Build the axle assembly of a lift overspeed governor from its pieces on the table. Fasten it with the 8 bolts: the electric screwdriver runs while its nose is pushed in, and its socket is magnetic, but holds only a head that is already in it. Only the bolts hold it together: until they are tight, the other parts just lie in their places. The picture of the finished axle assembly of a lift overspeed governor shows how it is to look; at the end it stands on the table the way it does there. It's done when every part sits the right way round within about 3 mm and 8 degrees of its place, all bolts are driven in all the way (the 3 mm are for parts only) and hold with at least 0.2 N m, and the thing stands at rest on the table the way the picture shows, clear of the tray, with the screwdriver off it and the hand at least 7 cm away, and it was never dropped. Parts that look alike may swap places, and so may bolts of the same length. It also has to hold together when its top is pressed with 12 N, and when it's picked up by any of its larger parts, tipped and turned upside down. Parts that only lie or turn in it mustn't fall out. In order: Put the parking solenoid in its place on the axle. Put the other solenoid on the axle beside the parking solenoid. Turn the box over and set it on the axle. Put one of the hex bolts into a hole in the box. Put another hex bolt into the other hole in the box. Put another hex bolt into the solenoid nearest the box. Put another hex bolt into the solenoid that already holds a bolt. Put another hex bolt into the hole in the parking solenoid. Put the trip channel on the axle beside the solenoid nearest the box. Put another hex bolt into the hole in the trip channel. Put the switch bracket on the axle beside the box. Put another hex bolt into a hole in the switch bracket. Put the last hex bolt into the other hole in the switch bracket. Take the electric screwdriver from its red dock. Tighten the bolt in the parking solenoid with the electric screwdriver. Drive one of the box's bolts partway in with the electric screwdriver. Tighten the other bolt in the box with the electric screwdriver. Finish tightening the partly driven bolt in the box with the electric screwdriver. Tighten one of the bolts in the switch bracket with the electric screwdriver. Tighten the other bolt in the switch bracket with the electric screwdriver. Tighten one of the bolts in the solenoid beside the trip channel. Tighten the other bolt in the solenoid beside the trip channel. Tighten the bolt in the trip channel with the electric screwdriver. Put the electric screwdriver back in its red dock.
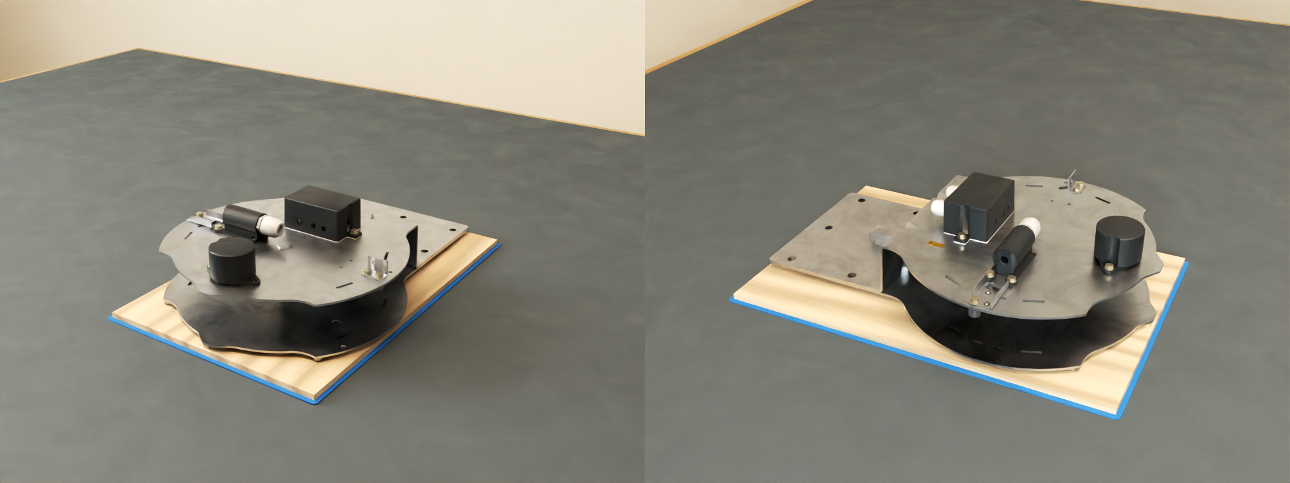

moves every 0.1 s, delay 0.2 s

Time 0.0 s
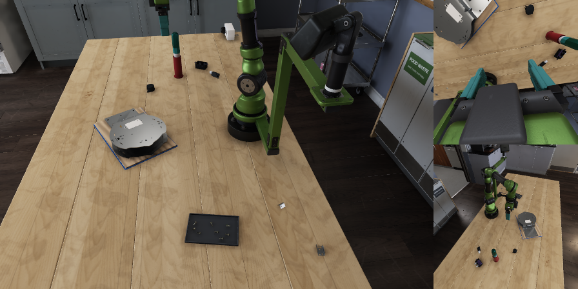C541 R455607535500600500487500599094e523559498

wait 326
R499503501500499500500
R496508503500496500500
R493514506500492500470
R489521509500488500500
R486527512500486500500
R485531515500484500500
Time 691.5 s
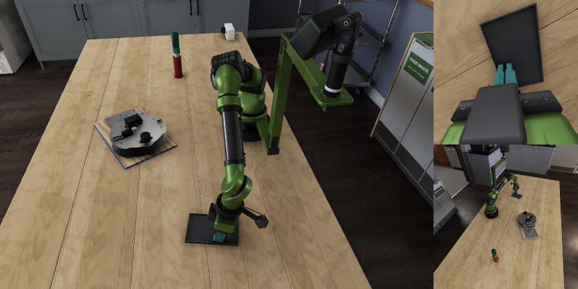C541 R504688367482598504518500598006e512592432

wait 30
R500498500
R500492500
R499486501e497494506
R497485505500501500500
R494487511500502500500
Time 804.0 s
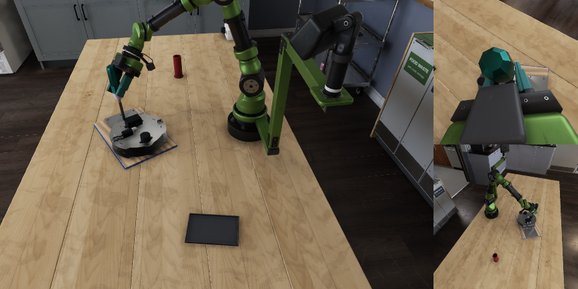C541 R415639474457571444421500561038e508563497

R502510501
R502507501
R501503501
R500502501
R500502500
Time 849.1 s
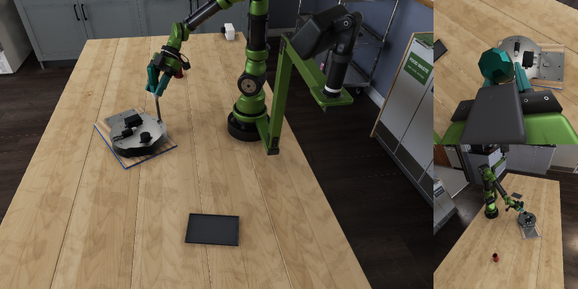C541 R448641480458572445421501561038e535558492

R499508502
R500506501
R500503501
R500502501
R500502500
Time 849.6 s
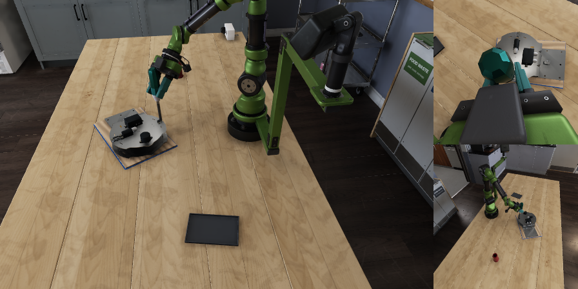C541 R448644481458573446421500561038e533558493

R500502501500500500500
R501502501
hold
hold
hold
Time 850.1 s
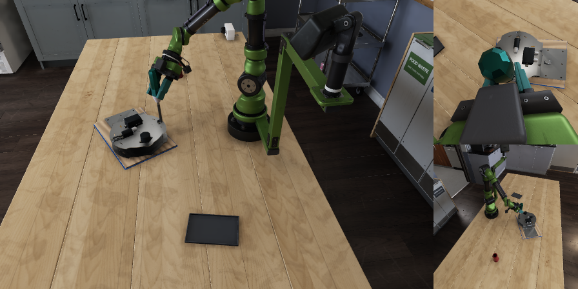C541 R448645481458572445421501561038e532558493

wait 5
R500501500
hold
hold
hold
R501502500
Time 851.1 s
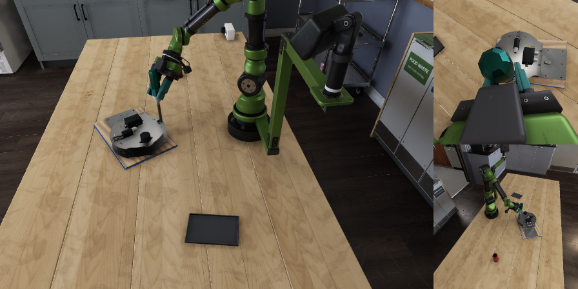C541 R448645481458572445421501561038e532558493

R501503500
R500504500
R500505500
hold
R501504500
R501505500
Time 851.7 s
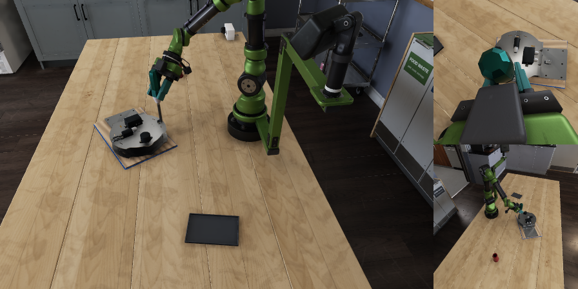C541 R448646481458572445421501561038e532558493

hold
R500505499
hold
hold
R501505500
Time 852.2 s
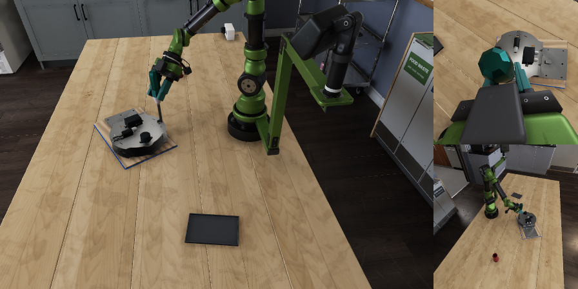C541 R448646481458572445421501561038e531558493

hold
hold
R500506499
hold
hold
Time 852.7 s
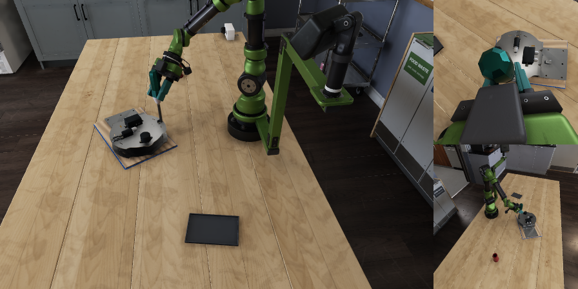C541 R448647481458572445421501561038e531558493

hold
hold
hold
hold
hold
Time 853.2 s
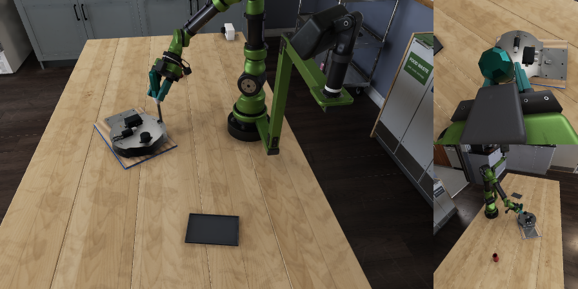C541 R448647481458572445421501561038e531558493

hold
R501505500
hold
hold
hold
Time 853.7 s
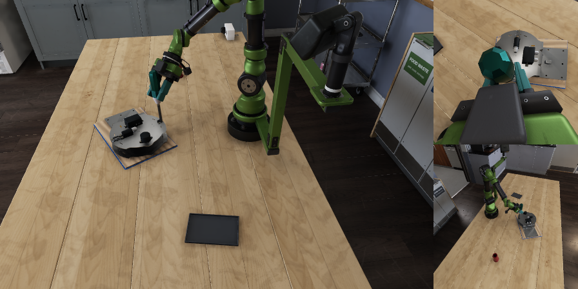C541 R448647481458572445421501561038e531558493

hold
hold
hold
hold
hold
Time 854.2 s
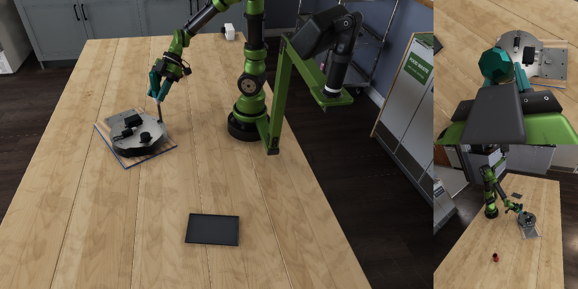C541 R448647481458572445421500561038e531558493

hold
hold
hold
hold
hold
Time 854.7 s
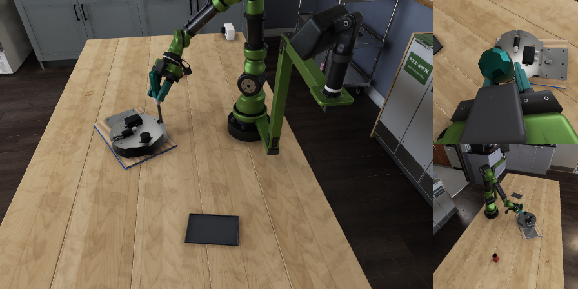C541 R448647481458572445421500561038e531558493

hold
hold
hold
hold
hold
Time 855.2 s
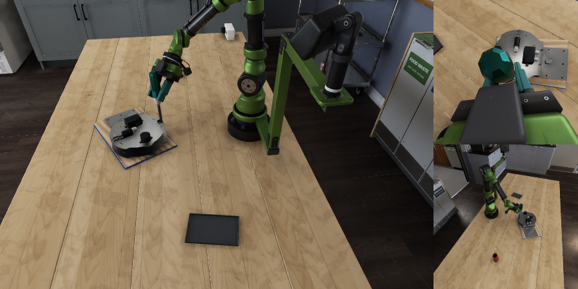C541 R448647481459572445420500560037e531558494

hold
hold
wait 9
R500500499
R500493499
R500486499
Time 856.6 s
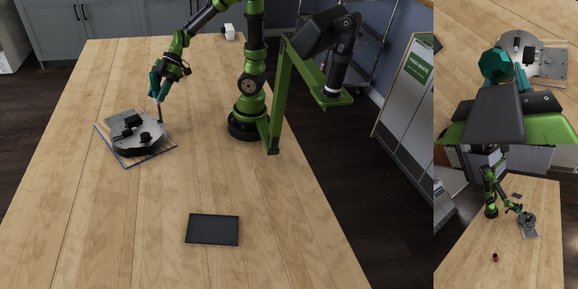C541 R448647481458572445421501561037e531558493

R500478498
R500477496
R497484494
R491491492
R485496488
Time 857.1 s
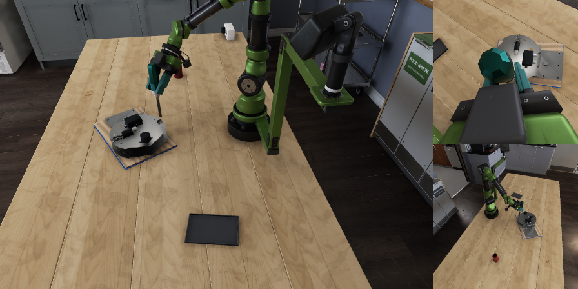C541 R448638479458573446421500561037e537558491

R477498484
R469499479
R464499475
R462499473
R463499474
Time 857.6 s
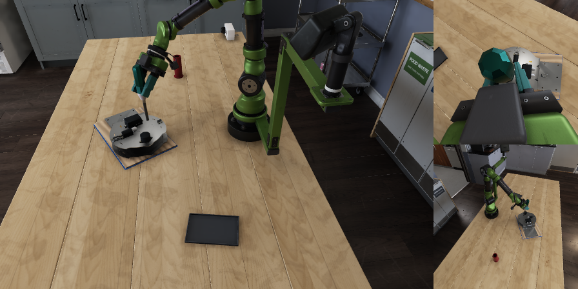C541 R432637468459573446421501561037e526558494

R467498477
R473499481
R480500486
R487503491
R493508497
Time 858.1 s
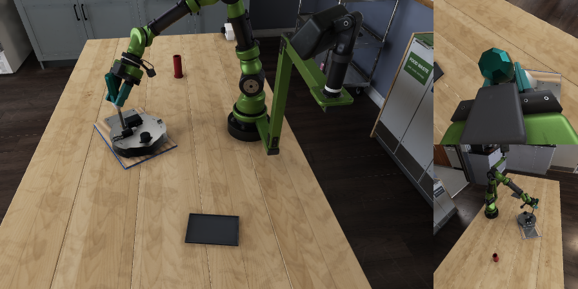C541 R418638457459573446421501561037e511562495

R498512500
R500512502
R501510503
R501506502
R501503501
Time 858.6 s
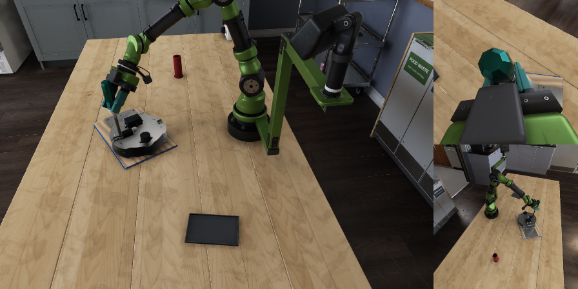C541 R416643457458573446421500561037e507563495

R501502501
R501502501
R501502500
R501503500
hold
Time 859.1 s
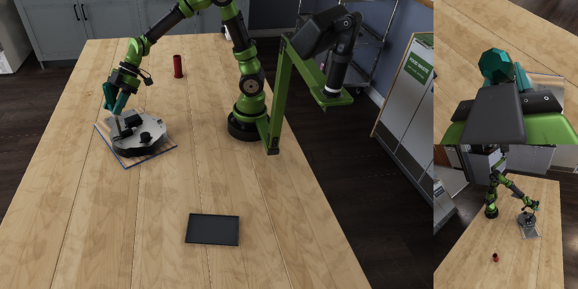C541 R416645457458572445421500561037e507563496

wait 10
R501503500
hold
R501504500
hold
hold
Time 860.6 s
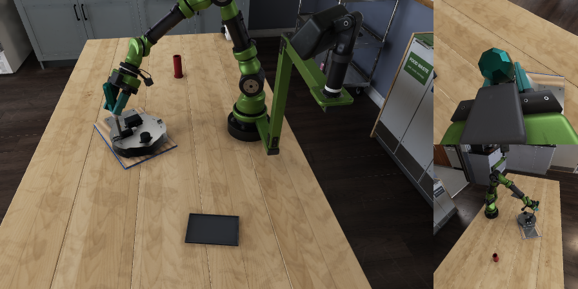C541 R416645457458572445421500561037e507563496

hold
R501504499
hold
hold
hold
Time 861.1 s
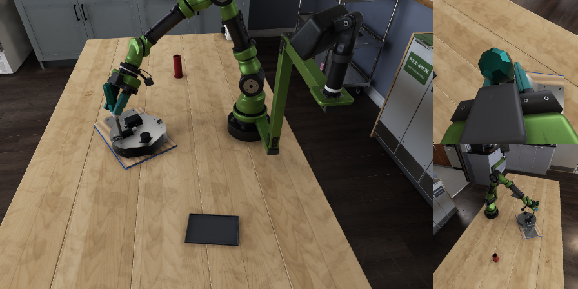C541 R416645457458573446421500561037e507563496

hold
hold
hold
hold
R500502500
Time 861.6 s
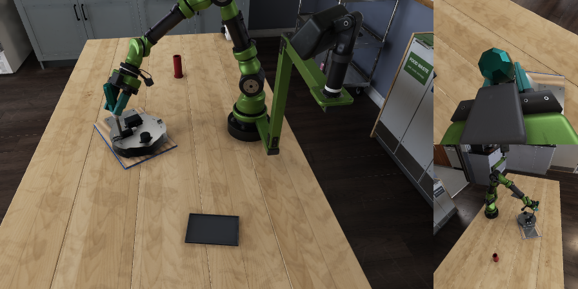C541 R417645457458573446421500561037e507563496

R500501500
R499501500
hold
hold
hold
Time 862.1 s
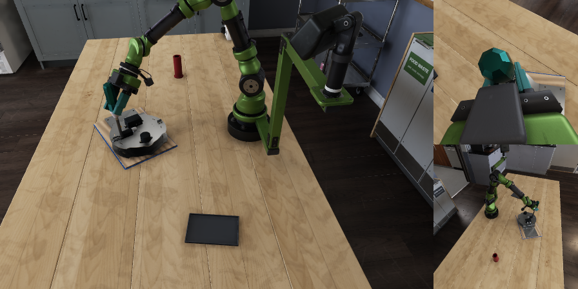C541 R416645457458572445421501561037e507563496

hold
hold
hold
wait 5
R500499500
R500497500
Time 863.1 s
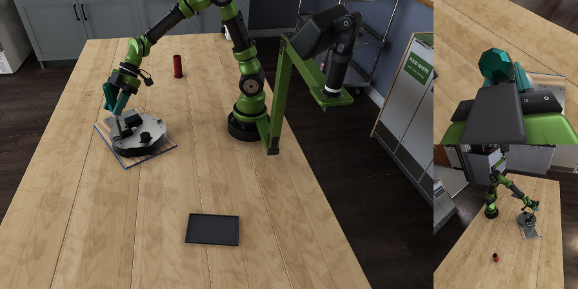C541 R416645457458572445421501561037e507563496

R502496497502500502500
R504496494505500504500
R505497493506500504500
R504497494505500504500
R503499497503500503500
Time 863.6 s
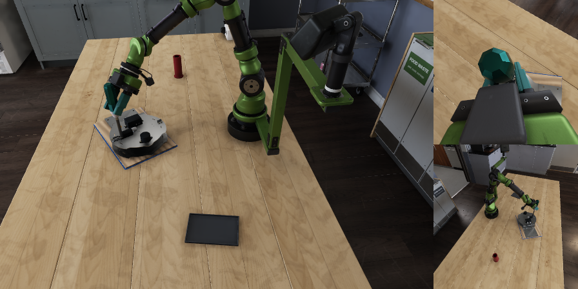C541 R418643455454574451421492561037e510562494

R501501498
R500502500
R500502500
R500502501
R500502501
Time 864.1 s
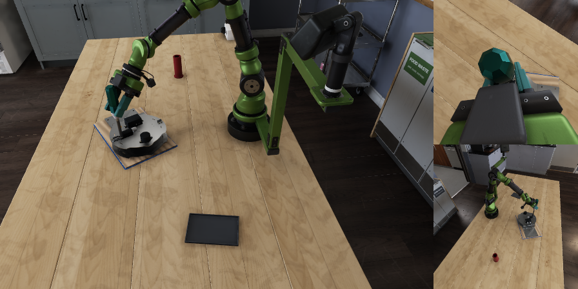C541 R418644454453574452421490561037e511562493

R500502501
R501502500
hold
hold
R500502501
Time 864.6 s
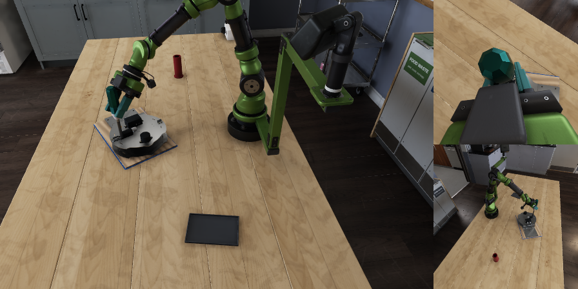C541 R419645454453574452421489561037e511562494

hold
hold
R500502500
hold
hold
hold
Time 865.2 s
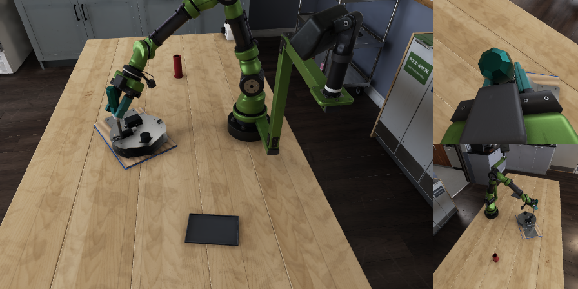C541 R419645454453574452421489561037e511562494

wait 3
R500503501
hold
hold
R500503500
hold
R500504501
hold
hold
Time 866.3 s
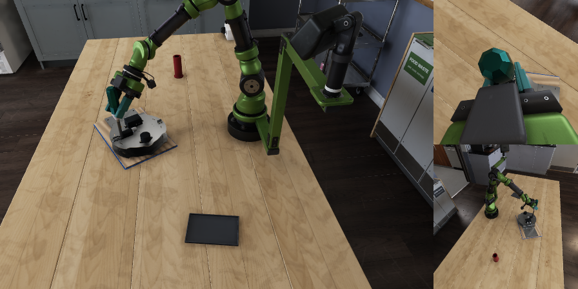C541 R418645454453574452421489561037e511562494

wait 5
R500502500
R500501500
R500500500
R500500500
hold
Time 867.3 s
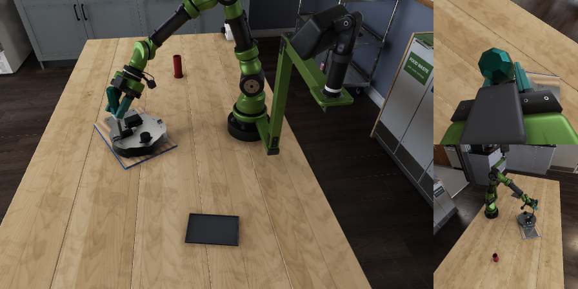C541 R419645454453574452421490561037e511562494

hold
hold
hold
Re499501504
hold
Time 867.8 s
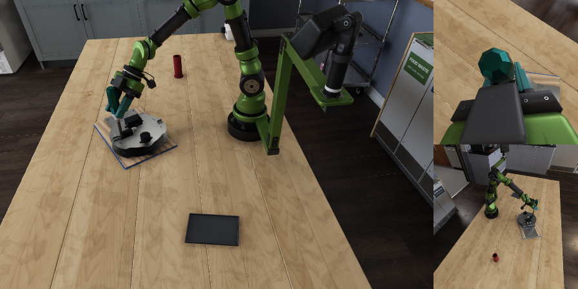C541 R419645454453574452421490561037e511562494

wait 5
R500501500
R500502500
R500503500
R500503501
R500503501
R500504501
